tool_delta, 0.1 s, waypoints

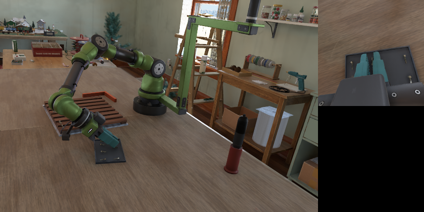R -112 445 783, 72 65 23, 30 0 -96, 12. Camera 476, 4 36 93, 99 -11 0

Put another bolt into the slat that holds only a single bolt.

R493499505500500500500
